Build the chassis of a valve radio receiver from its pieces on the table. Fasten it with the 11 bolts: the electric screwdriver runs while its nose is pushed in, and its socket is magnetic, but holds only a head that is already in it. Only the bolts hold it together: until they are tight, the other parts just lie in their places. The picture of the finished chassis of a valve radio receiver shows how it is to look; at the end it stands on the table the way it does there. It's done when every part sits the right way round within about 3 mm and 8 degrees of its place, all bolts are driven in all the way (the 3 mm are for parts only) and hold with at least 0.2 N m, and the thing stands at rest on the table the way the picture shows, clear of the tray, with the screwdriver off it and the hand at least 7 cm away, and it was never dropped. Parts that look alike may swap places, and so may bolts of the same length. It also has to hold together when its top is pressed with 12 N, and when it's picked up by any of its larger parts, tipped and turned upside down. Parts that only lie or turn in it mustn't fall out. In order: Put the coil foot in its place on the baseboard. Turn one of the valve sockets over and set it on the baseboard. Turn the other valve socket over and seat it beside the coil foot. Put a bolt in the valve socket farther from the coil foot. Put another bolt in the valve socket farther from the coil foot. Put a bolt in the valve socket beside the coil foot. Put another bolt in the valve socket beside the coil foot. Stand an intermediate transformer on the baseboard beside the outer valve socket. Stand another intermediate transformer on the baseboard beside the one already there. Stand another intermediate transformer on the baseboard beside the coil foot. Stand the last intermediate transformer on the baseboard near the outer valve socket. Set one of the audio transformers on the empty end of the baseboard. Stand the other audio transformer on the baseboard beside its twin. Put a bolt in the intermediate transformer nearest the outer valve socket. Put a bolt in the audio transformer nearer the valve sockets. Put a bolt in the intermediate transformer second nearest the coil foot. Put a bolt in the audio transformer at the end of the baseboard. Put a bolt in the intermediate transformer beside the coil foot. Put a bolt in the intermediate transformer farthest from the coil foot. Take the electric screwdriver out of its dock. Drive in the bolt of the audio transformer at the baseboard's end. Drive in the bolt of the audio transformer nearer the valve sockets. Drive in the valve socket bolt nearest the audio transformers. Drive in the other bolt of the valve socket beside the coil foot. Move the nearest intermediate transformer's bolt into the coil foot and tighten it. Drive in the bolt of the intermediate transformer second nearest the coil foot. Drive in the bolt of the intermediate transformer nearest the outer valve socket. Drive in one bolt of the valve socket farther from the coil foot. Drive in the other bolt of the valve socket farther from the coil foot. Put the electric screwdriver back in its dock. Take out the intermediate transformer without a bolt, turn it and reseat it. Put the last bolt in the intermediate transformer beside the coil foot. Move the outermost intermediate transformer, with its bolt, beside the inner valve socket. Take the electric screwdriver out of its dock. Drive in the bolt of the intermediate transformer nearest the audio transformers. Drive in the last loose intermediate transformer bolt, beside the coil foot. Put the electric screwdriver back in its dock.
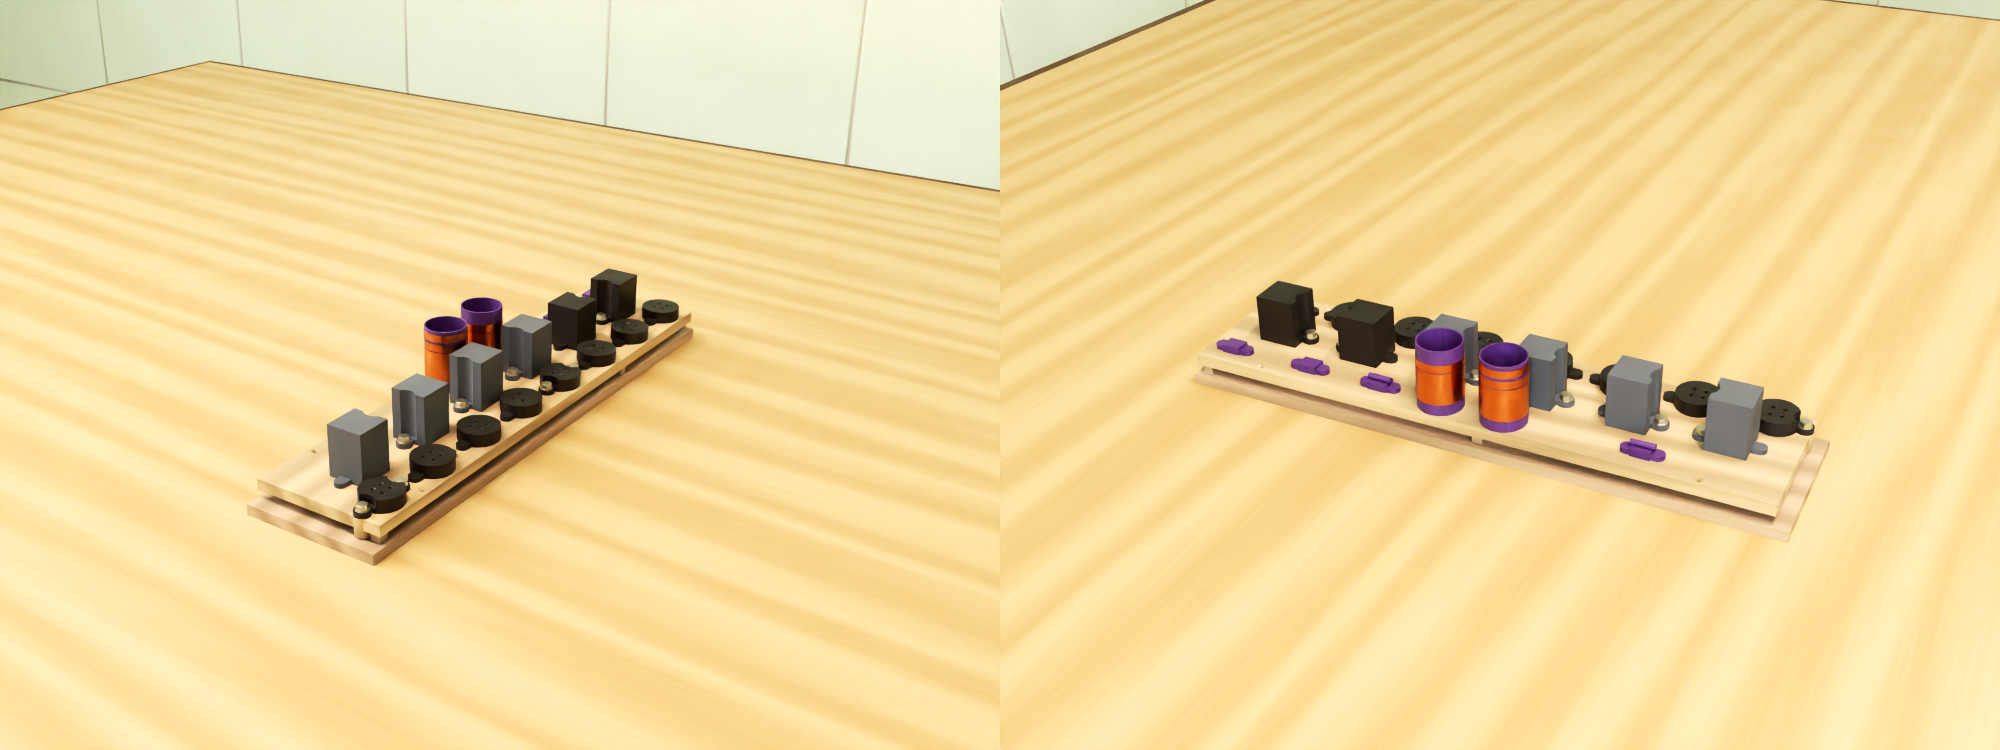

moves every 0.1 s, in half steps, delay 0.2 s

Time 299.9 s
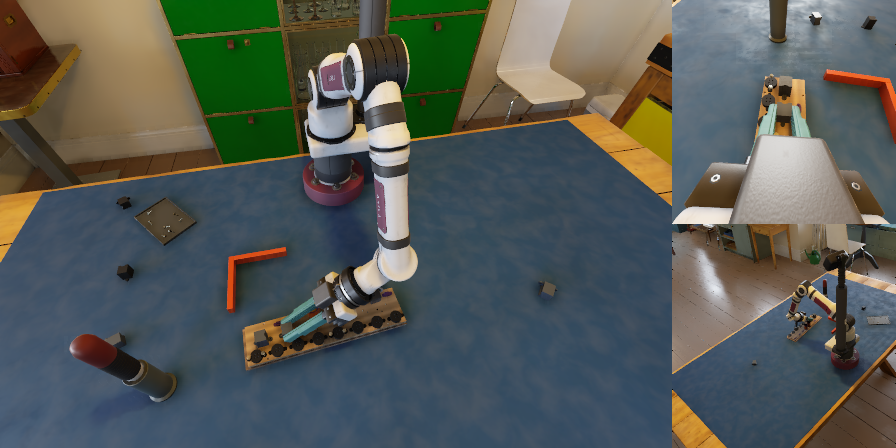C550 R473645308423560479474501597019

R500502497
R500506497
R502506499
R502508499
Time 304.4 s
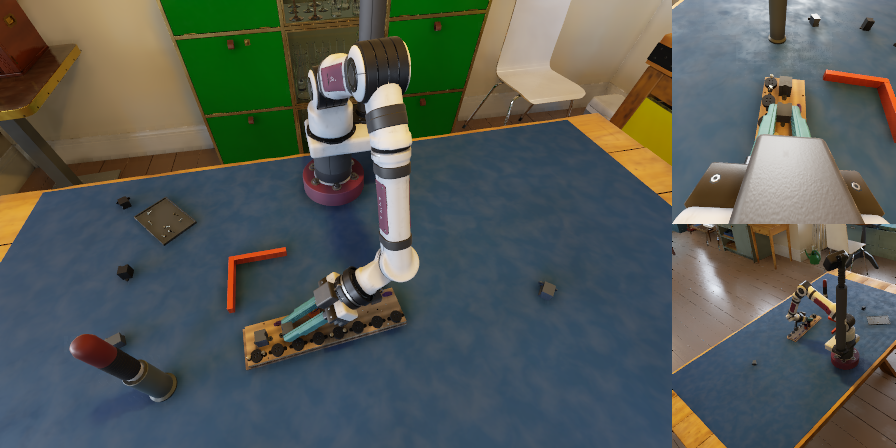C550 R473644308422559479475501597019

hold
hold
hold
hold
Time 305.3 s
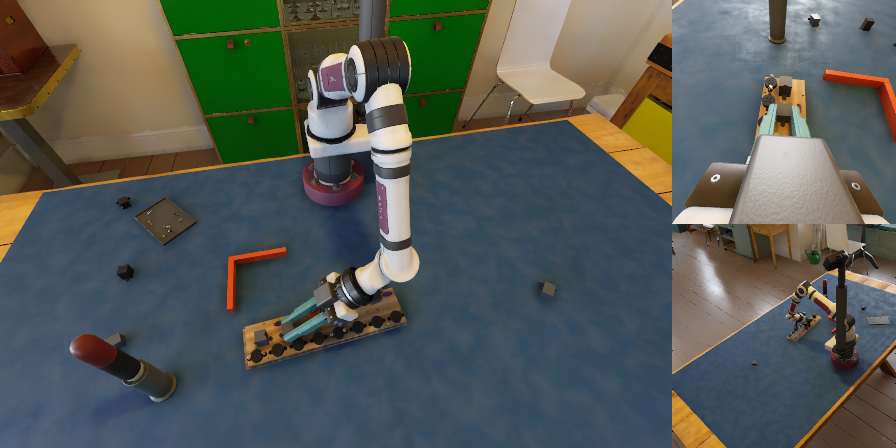C550 R473644308422559479475501597019

hold
hold
hold
hold
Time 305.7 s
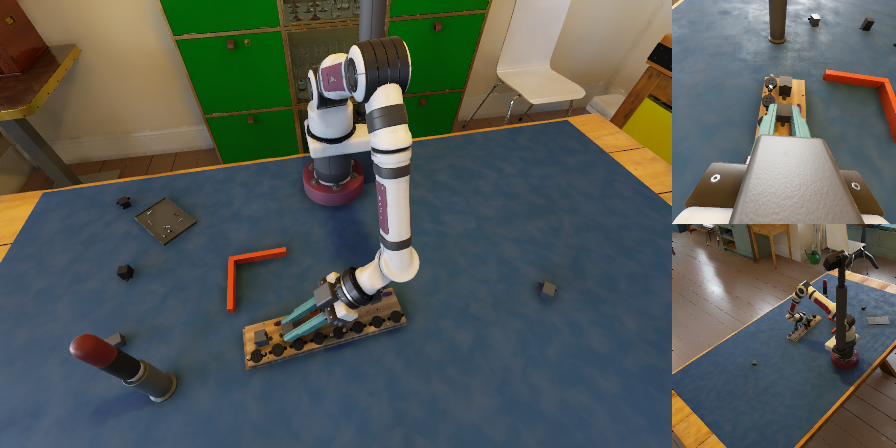C550 R473644308422559479475501597019

hold
hold
hold
hold
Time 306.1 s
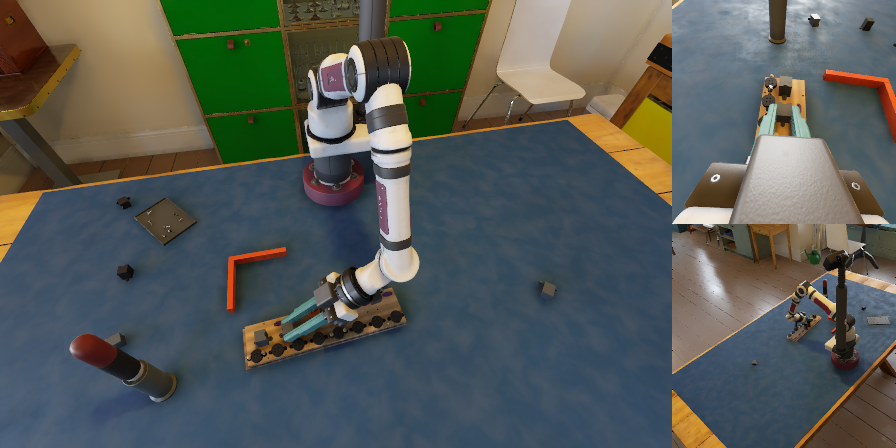C550 R473644308422559479475501597019

hold
hold
hold
hold
hold
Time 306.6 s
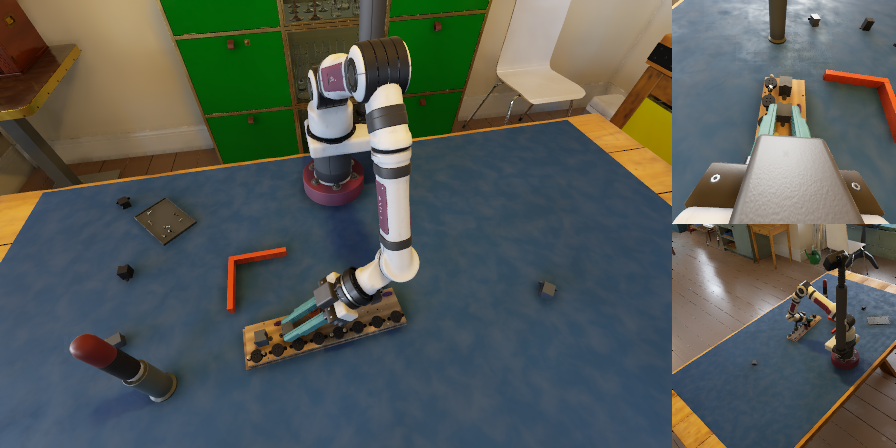C550 R473644308422559479475501597019

hold
hold
hold
hold
hold
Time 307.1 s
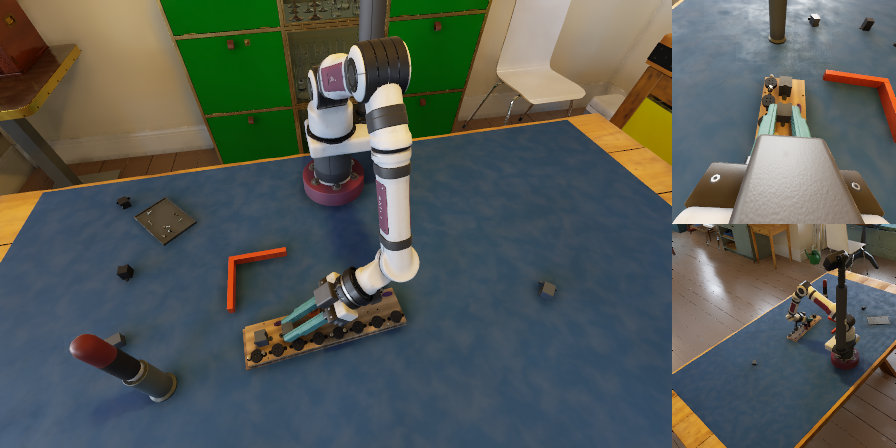C550 R473644308422559479475501597019

hold
hold
hold
hold
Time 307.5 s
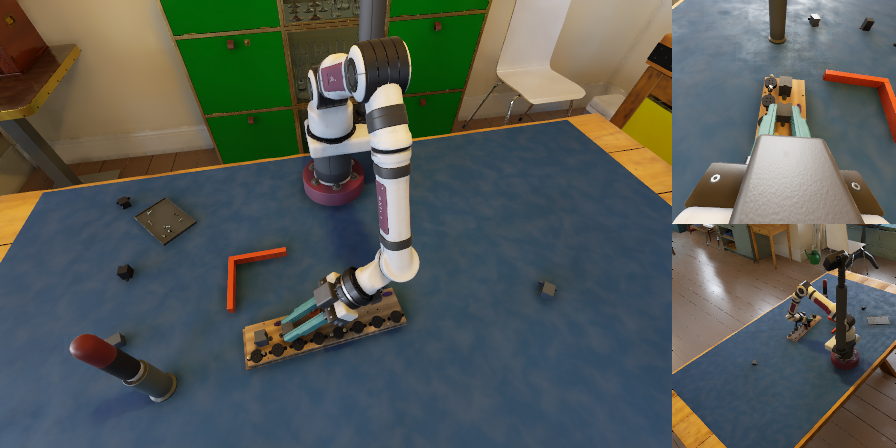C550 R473644308422559479475501597019

hold
hold
hold
hold
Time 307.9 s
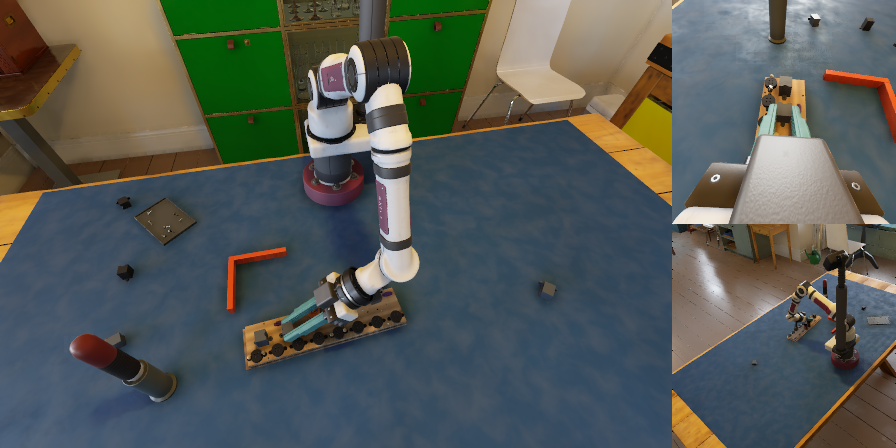C550 R473644308422559479475501597019

hold
hold
hold
hold
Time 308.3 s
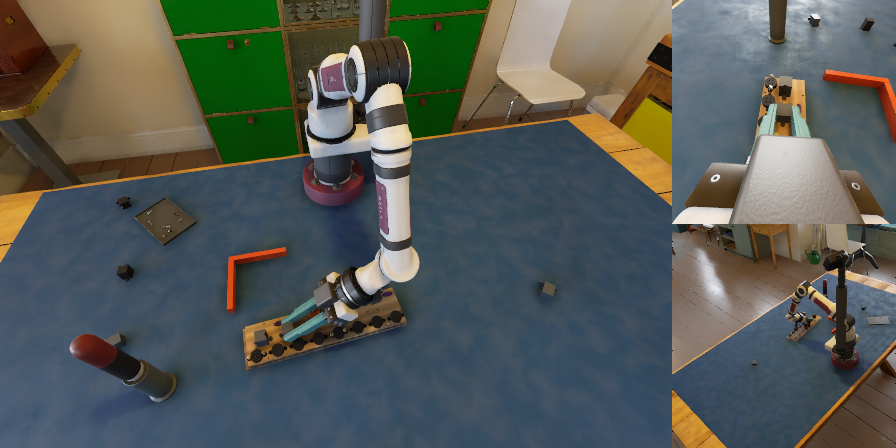C550 R473644308422559479475501597019

hold
hold
hold
hold
hold
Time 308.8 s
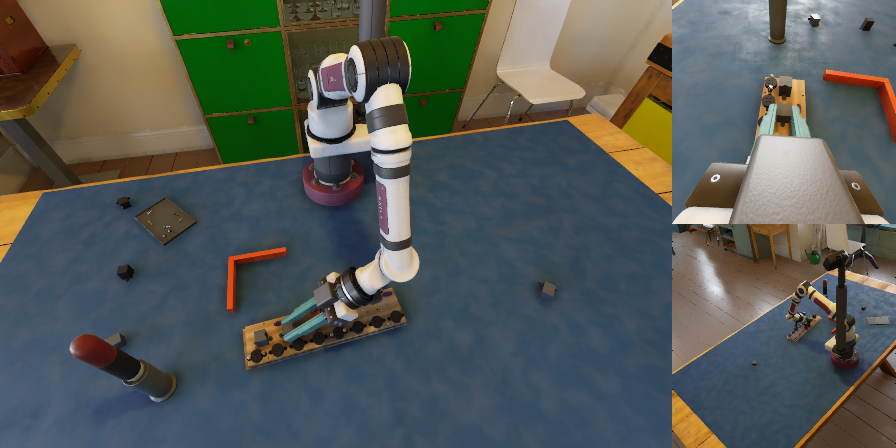C550 R473644308422559479475501597019

hold
hold
hold
hold
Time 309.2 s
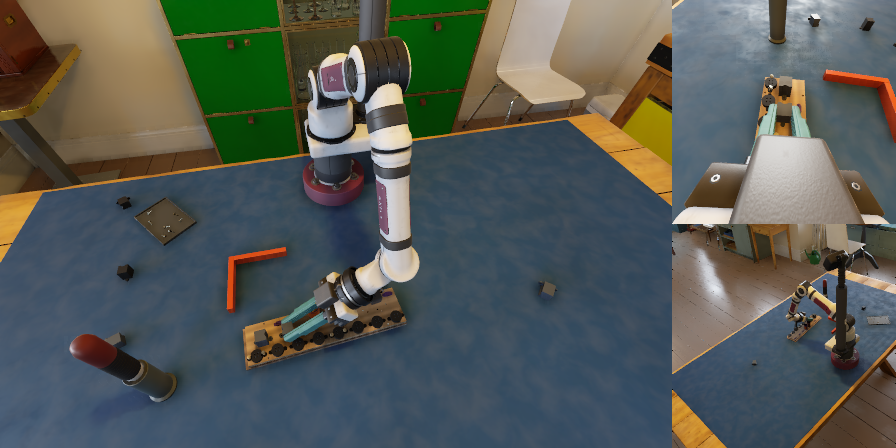C550 R473644308422559479475501597019

hold
hold
hold
hold
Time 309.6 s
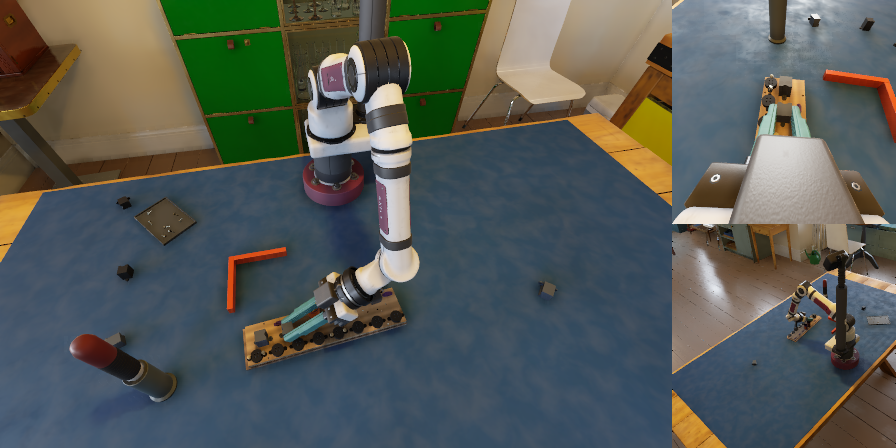C550 R473644308422559479475501597019

hold
hold
hold
hold
hold
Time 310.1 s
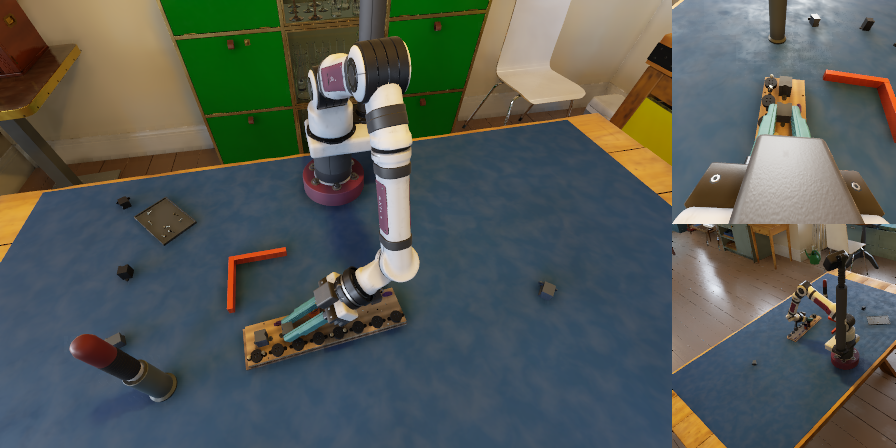C550 R473644308422559479475501597019

hold
hold
hold
hold
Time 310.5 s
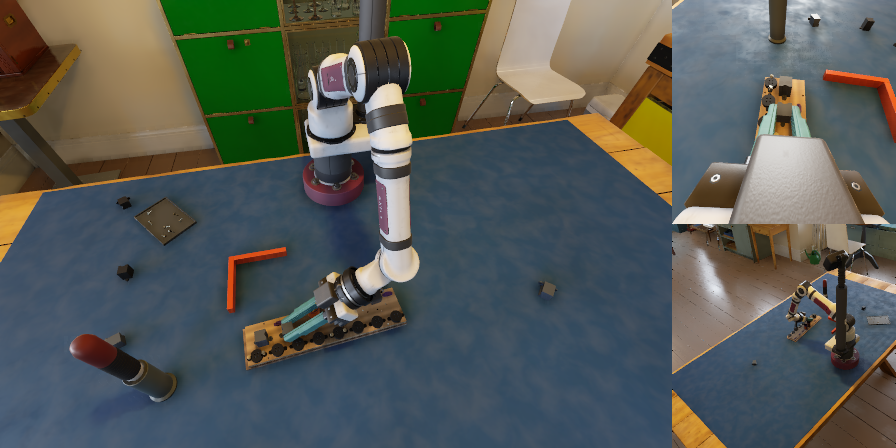C550 R473644308422559479475501597019

hold
hold
hold
hold
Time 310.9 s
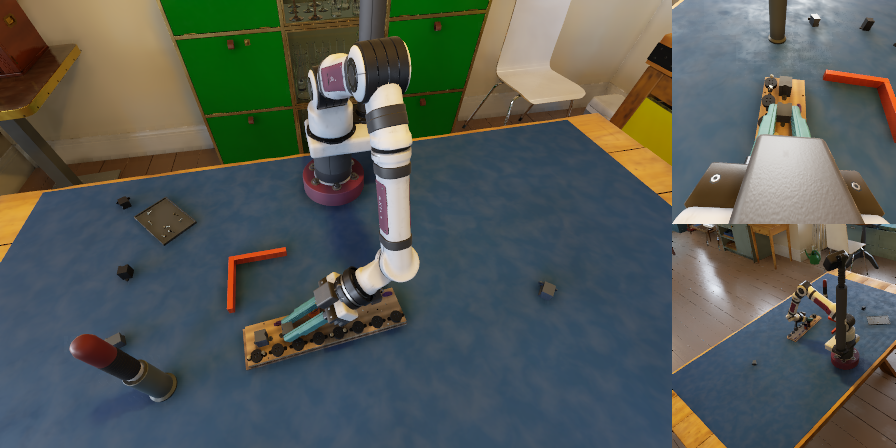C550 R473644308422559479475501597019

hold
hold
hold
hold
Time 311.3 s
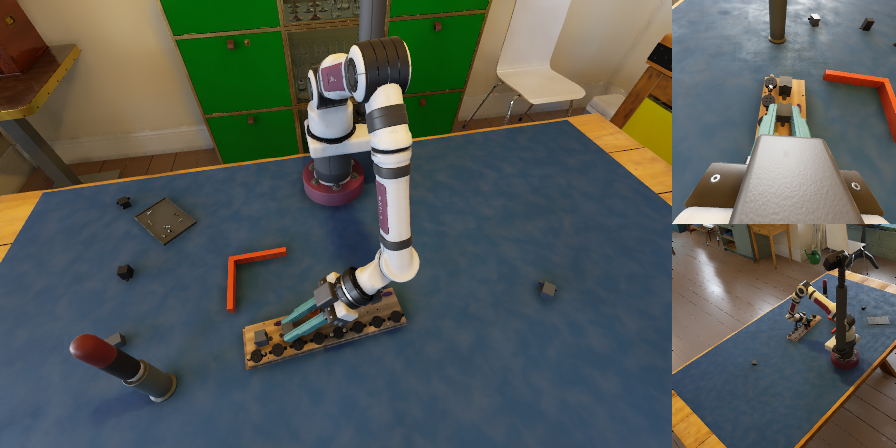C550 R473644308422559479475501597019

hold
hold
hold
hold
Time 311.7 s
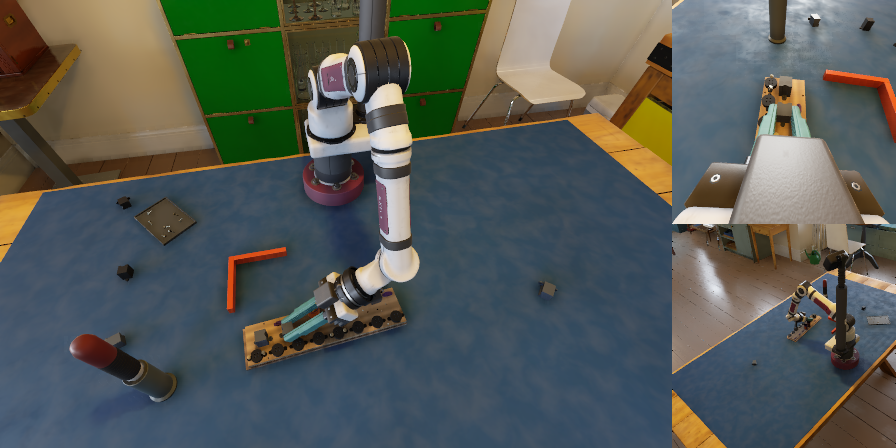C550 R473644308422559479475501597019

hold
hold
hold
hold
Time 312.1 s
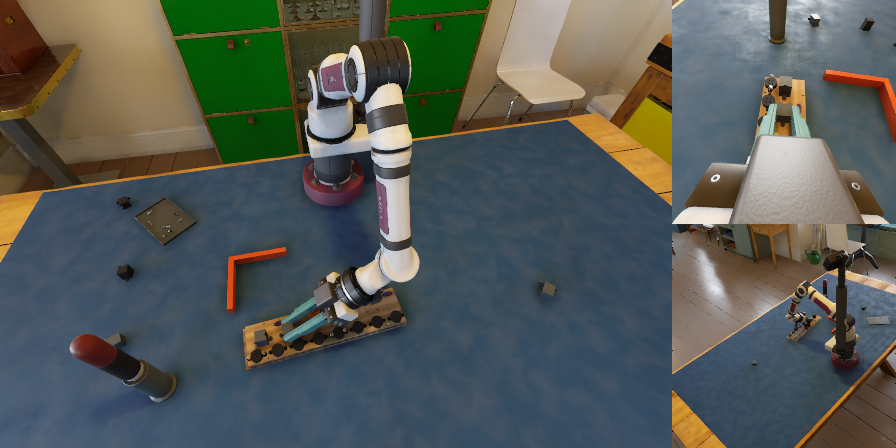C550 R473644308422559479475501597019

hold
hold
hold
hold
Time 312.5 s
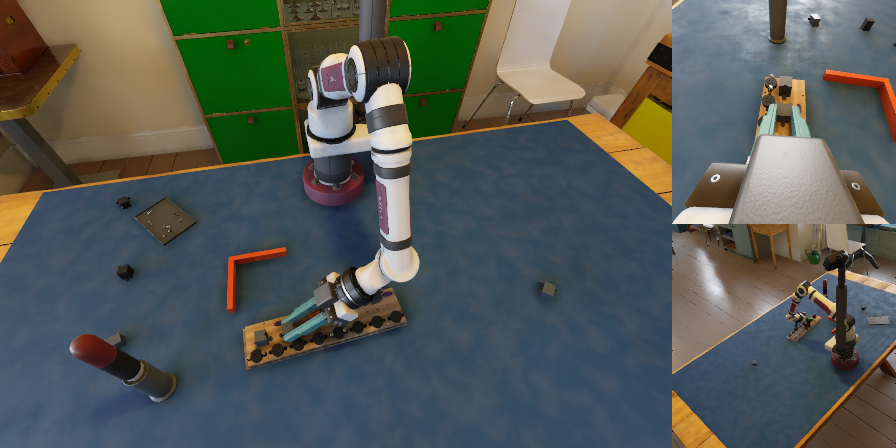C550 R473644308422559479475501597019

hold
hold
hold
hold
hold
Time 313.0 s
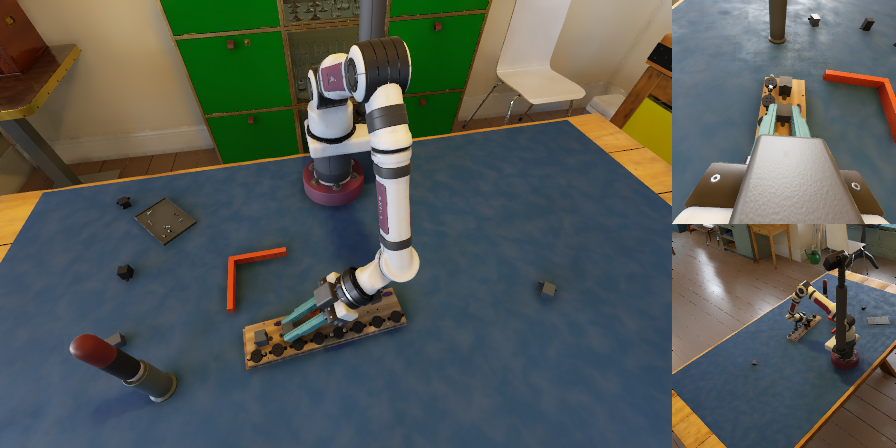C550 R473644308422559479475501597019

hold
hold
hold
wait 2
R500506500
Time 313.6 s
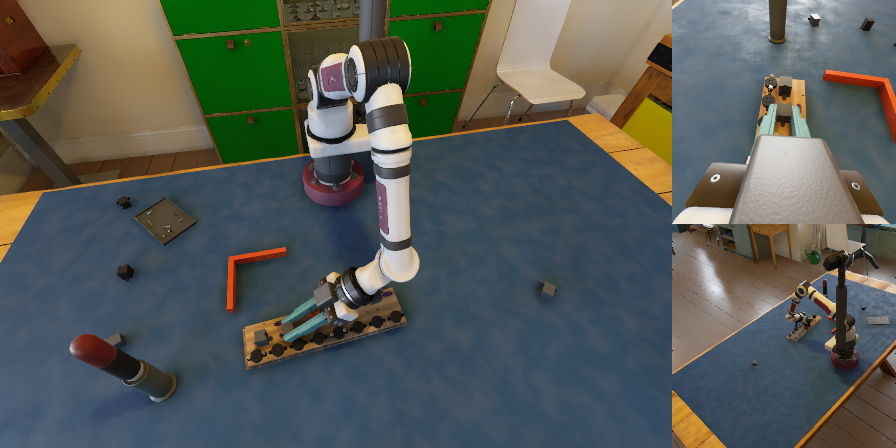C550 R473644308422559479475501597019

R500502500
hold
R500502500502500499514
R500502500500500500510
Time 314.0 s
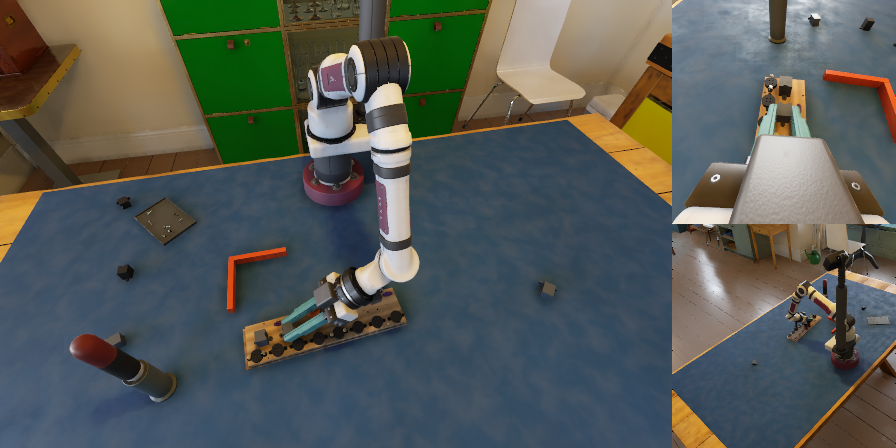C550 R473644308422559479475501597019

R500502500499500498500
hold
hold
hold
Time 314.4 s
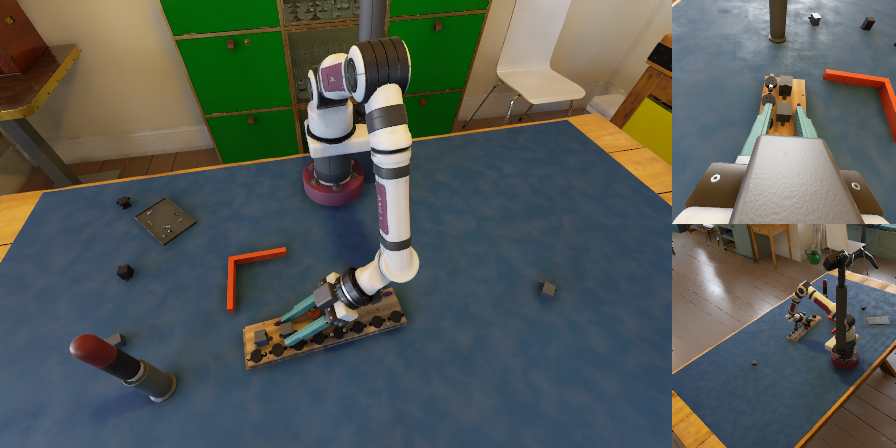C550 R473645308423560479475501597030

R500498500
R500484500
R500466500
R484460500500502497500
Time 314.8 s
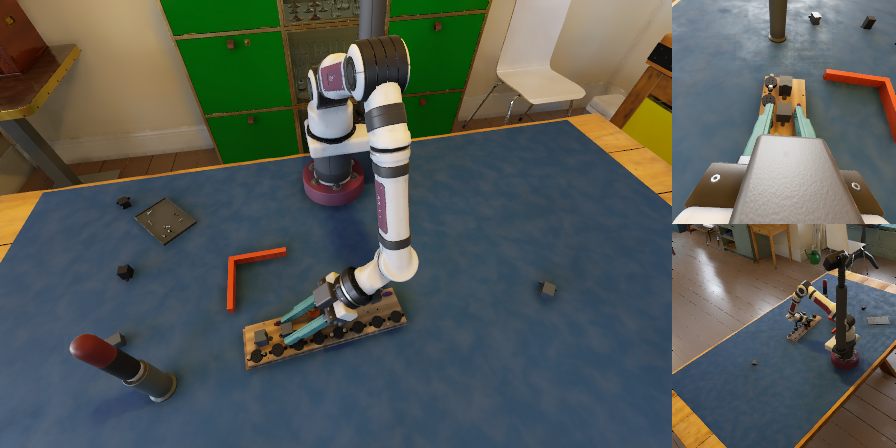C550 R473644308423560479475501597029

R463462499501504494500
R436472498502508490500
R413486499503510487518
R402496498502512483500
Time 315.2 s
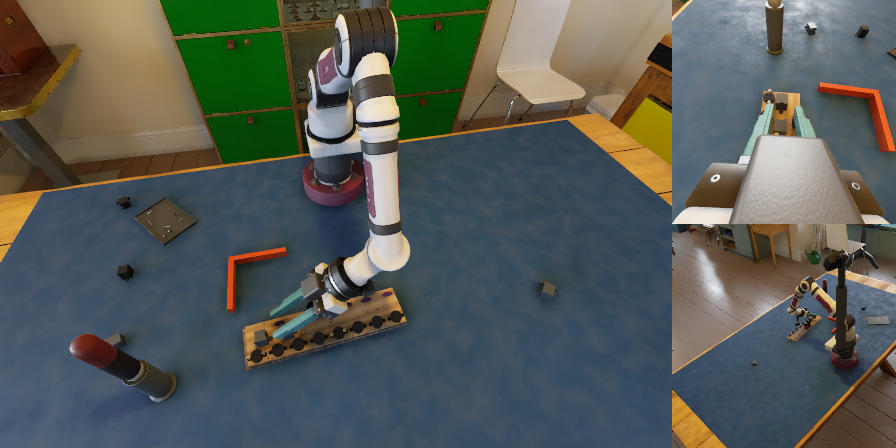C550 R465636308425564482478501597029

R401500499502512483500
R401502499500510484500
R401506499500510484500
R401508496502512483500
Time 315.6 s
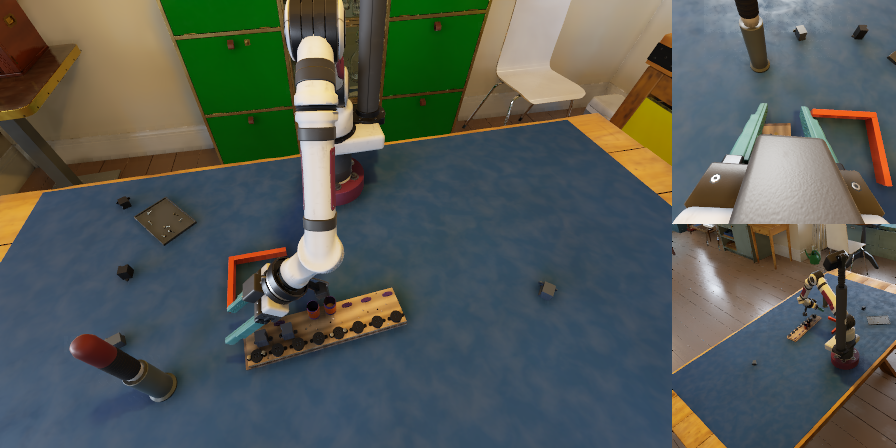C550 R444636308433573489486503599047

R401510493502512483500
R401512493500510484500
R402512495500510484500
R402510498501512486500
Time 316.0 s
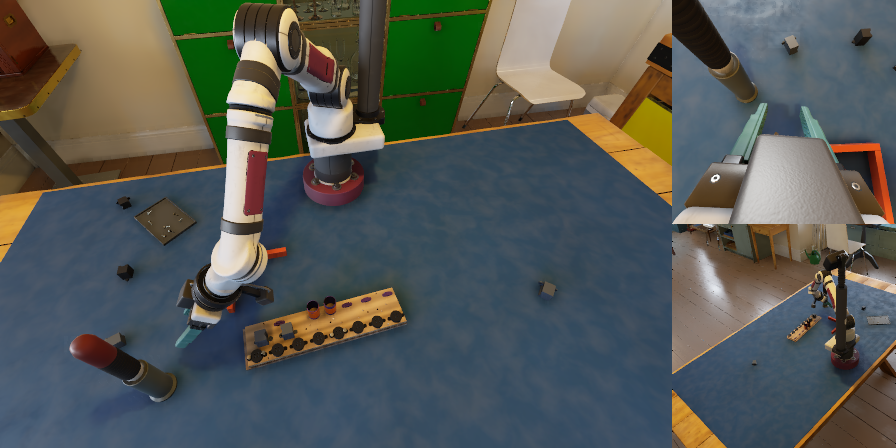C550 R425638307441580495494502600047

R402510500501512486500
R403510499500510484500
R408508495500508484500
R422506494500508487500
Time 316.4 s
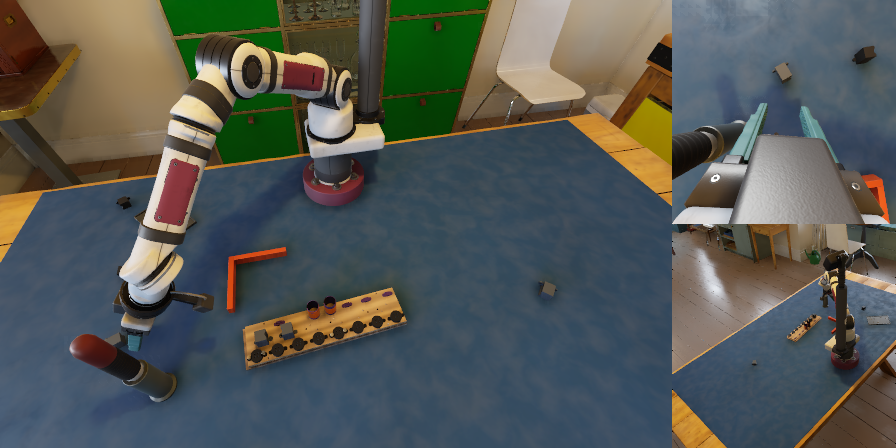C550 R402640307452588501504501600047

R442506496501506492500
R468506495
R487504497
R499500498498500501500
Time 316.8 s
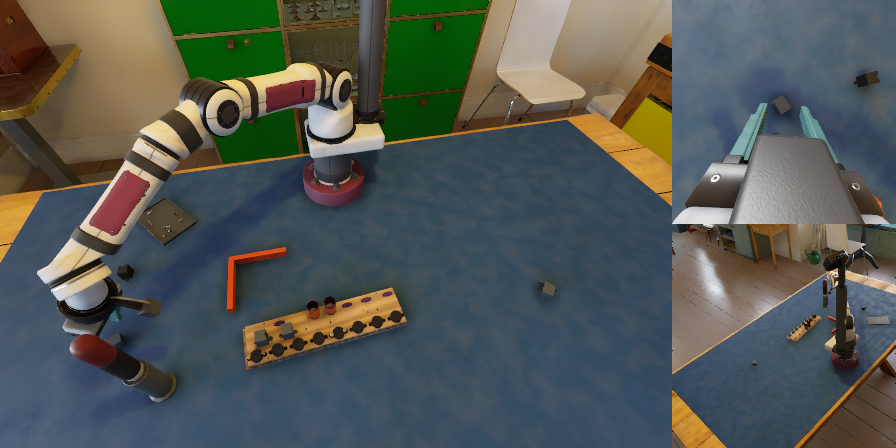C550 R389641307459591504509500600047

hold
hold
hold
hold
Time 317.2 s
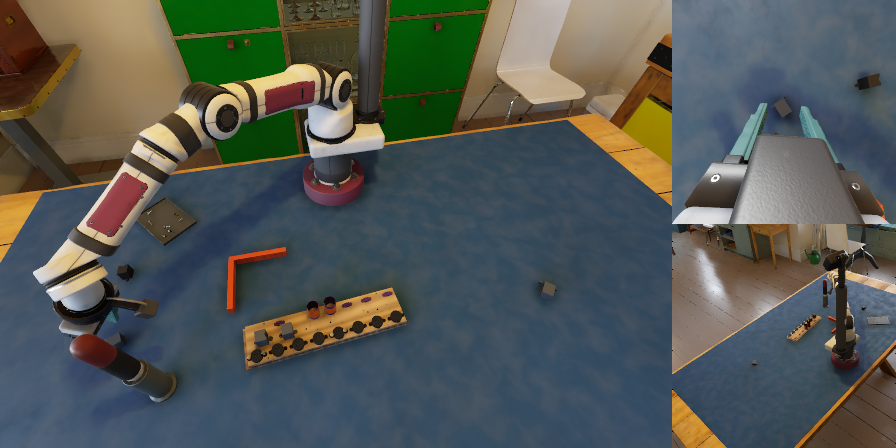C550 R389641306459591503509500600047

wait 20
R500500500500500500486
R500502500498494504500
R500502503498486510500
R500502503496478517500
R503500503497474521500
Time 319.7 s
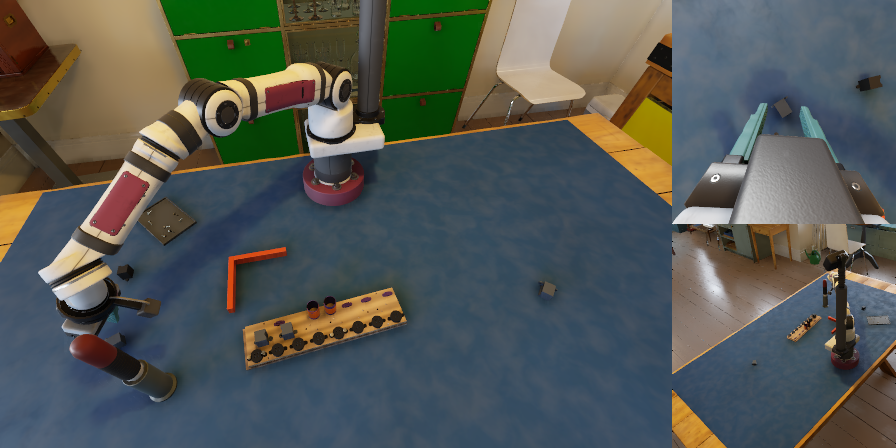C550 R389641307456590500504502600034

R503500503495472522500
R503502503495472522500
R504502505495472519500
R505502503497474518500
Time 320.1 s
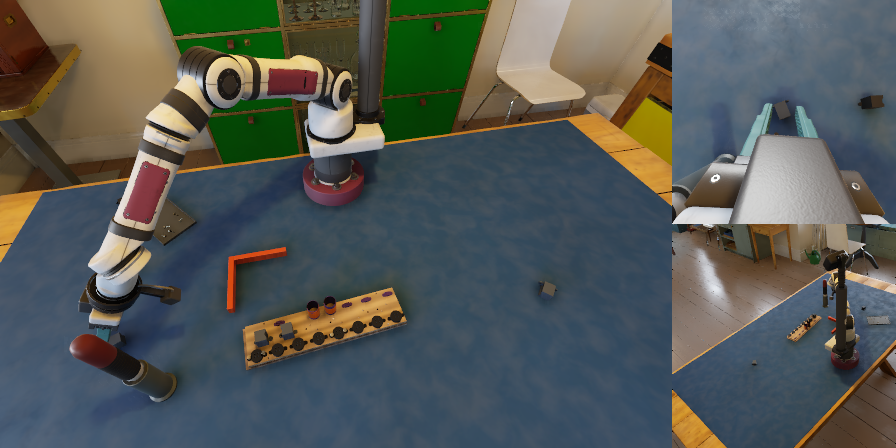C550 R389641307444582488486504599033

R503502503496478517500
R504502502496480517500
R503502503497480515500
R501502502496480514500
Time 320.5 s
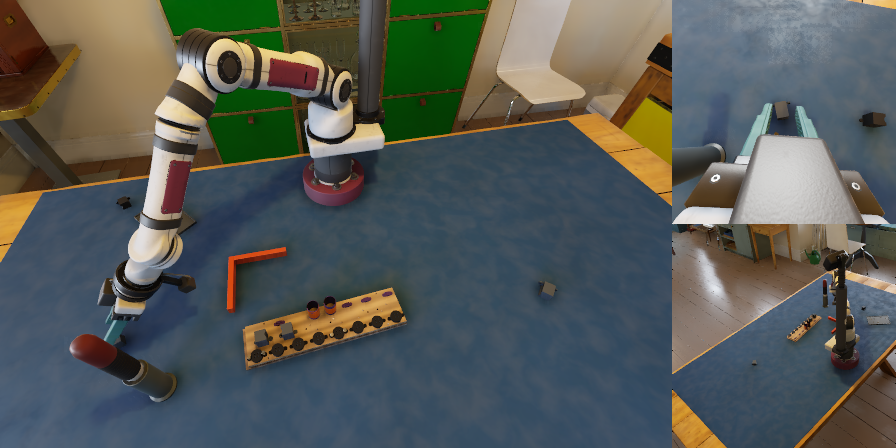C550 R390642308437573475467504594033

R500502500494478515500
R502504499496478517500
R500510497497482513500
R496516495498488510500
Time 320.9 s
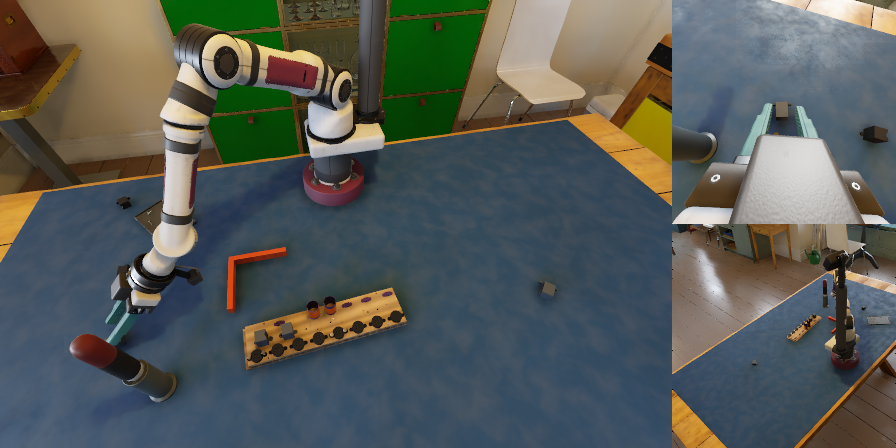C550 R391642308434564461450501587033

R496514495
hold
hold
hold
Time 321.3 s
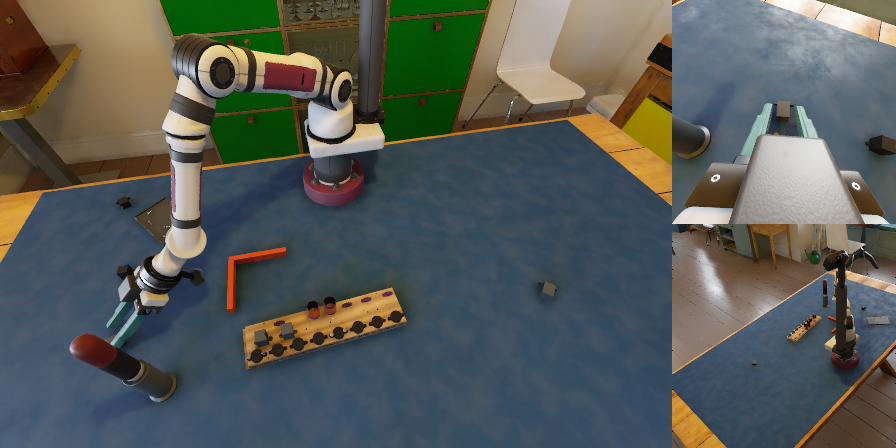C550 R390645307433561457446500584033

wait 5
R497506497
R493516495
R491524492
R491526492
R493518495
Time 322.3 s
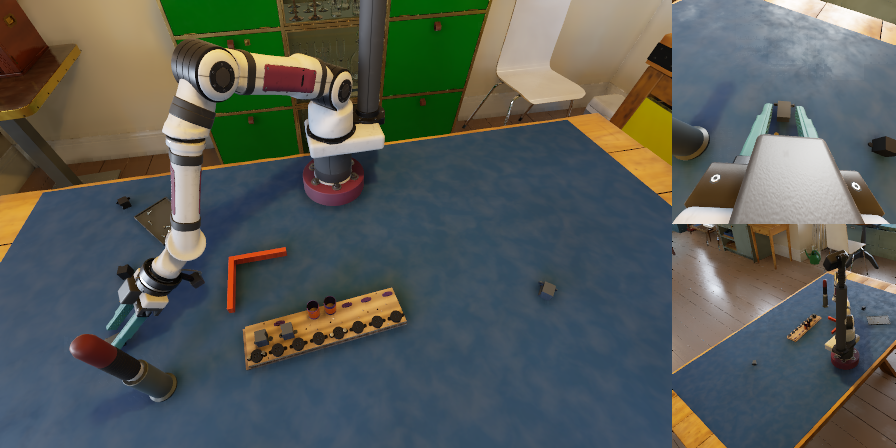C550 R389647306433561457446500584033

R496508498
hold
hold
R501500502500500500466
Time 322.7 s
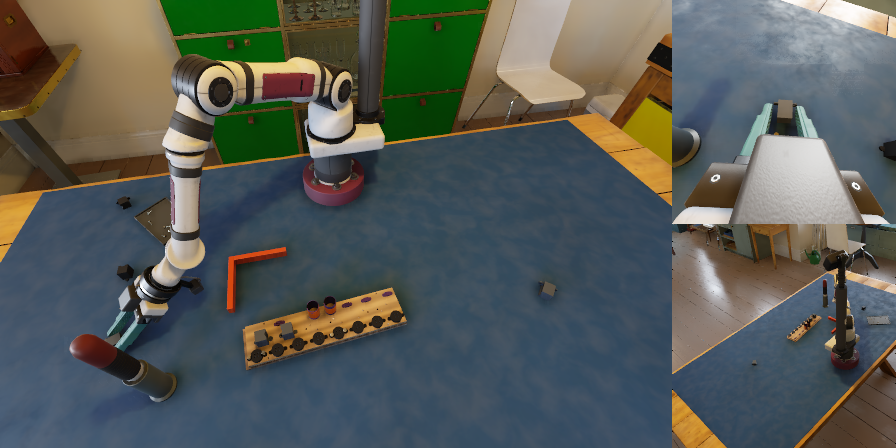C550 R388650305433561457446500584033

hold
hold
hold
hold
hold
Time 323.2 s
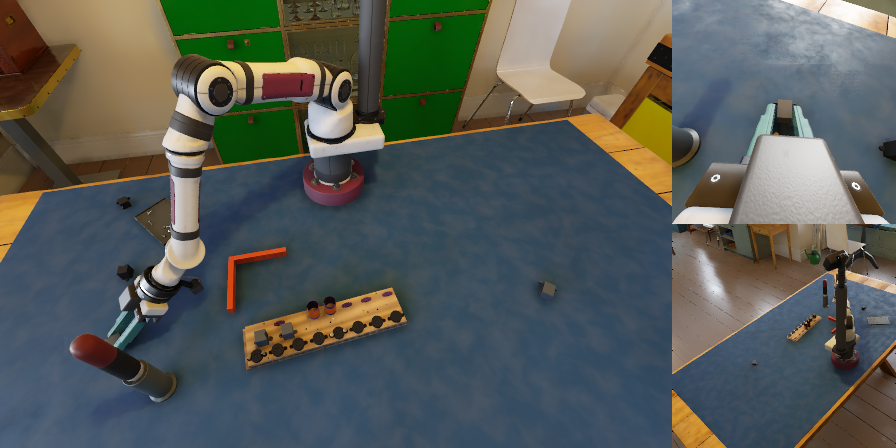C550 R388650306433561457446500584020

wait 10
R504484499503498500500
R510460500507498499500
R526452500517496499500
R544458503527492498500
R552468504532492497500
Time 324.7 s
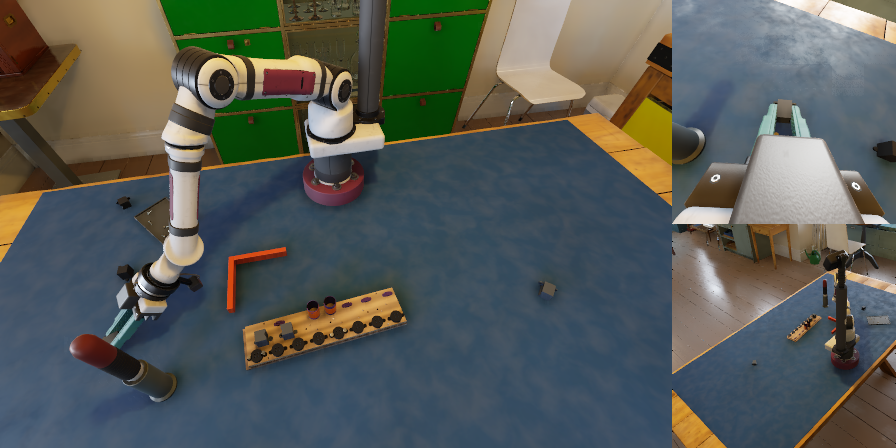C550 R389646305433562458445498584019

R555478504530490496500
R554484502530490496500
R554488502530490496500
R558488504531490493500
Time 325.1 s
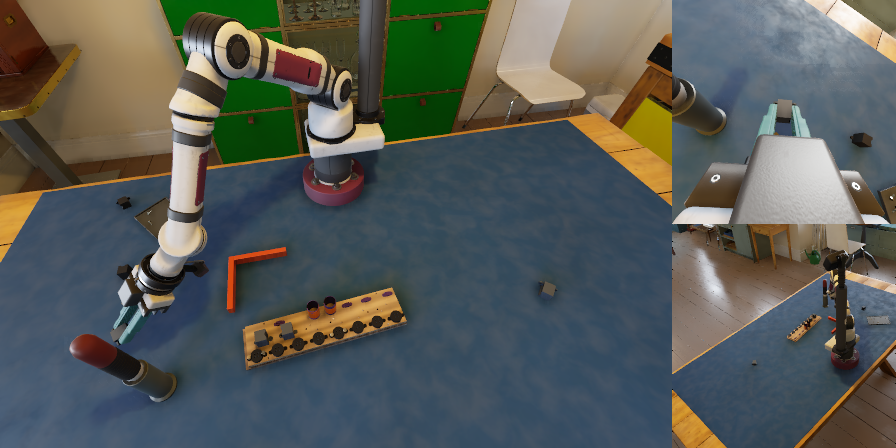C550 R399639306437570467440482578019

R561488504532488492500
R562490503535486492500
R564490502535486492500
R565490503534486490500
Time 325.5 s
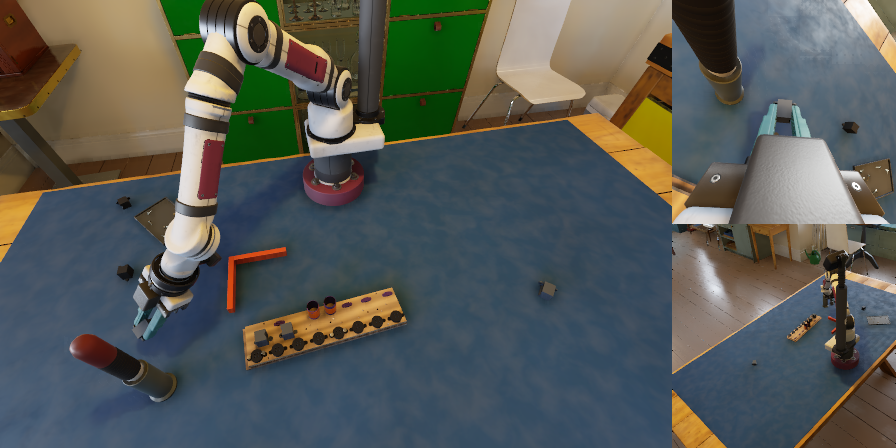C550 R413636307442580481432466565019

R568492504532486489500
R566494505532484489500
R565494506534484488500
R565494506533486486500
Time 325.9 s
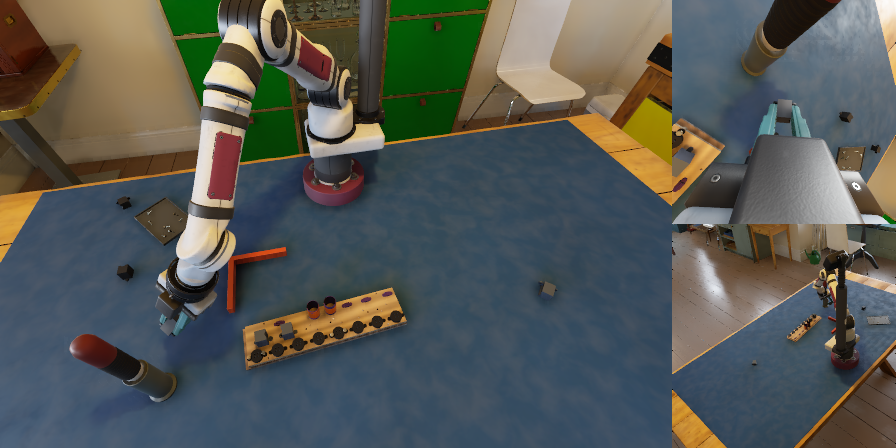C550 R425634308448585494425458551019

R566494505533484486500
R563496505531484485500
R563496505531484485500
R565496503531484485500
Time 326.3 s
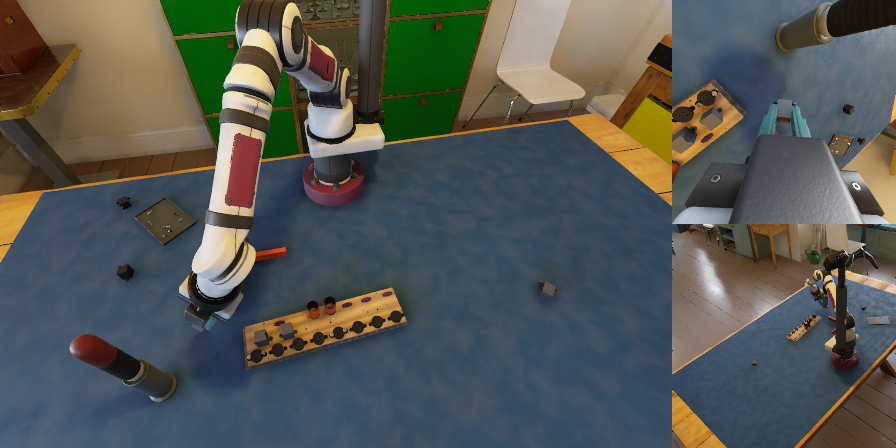C550 R441633309457590511415455528019

R565498503530484483500
R563498505527484483500
R565498506527484483500
R563500505529486481500
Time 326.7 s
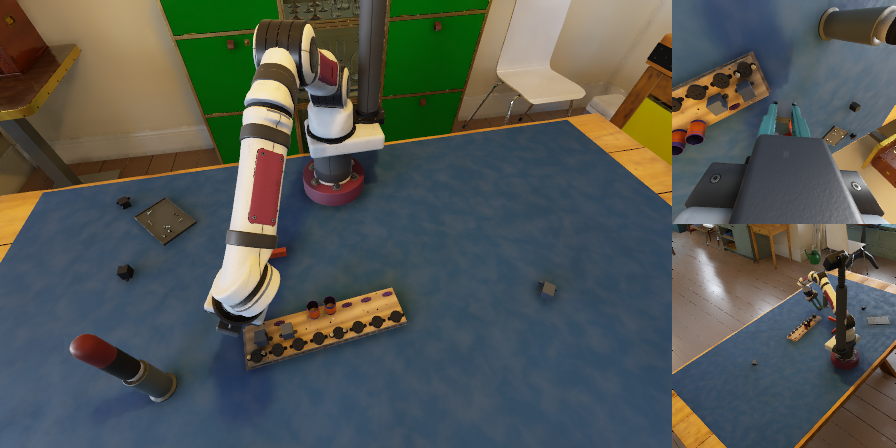C550 R455632310465590526408462508019

R561500504530486480500
R562502503528484480500
R563506505526486478500
R566512505526486478500
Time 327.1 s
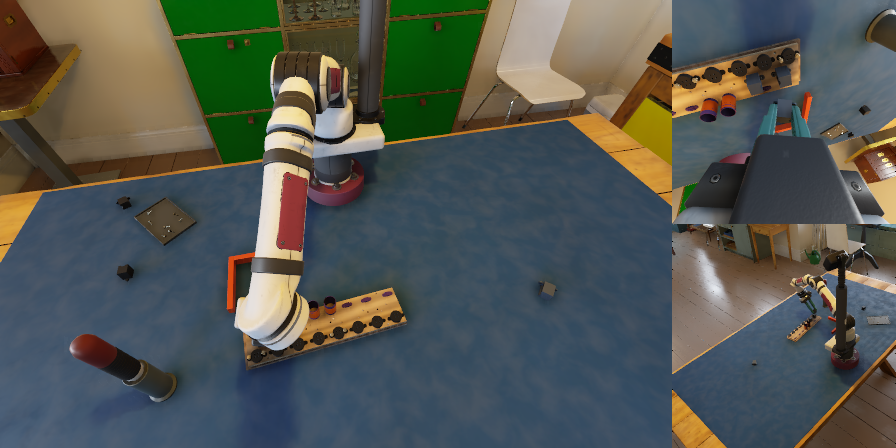C550 R467631311472588540404473493019

R563516505525486477500
R552522504520488481500
R537530504514492486500
R520536502509496492500
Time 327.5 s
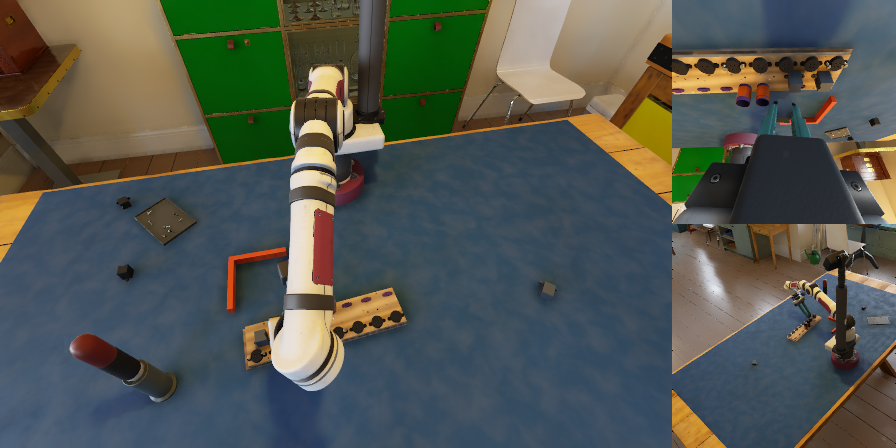C550 R482634312482582555403493477019

R506534501
R502532499
R500530500
R500520500
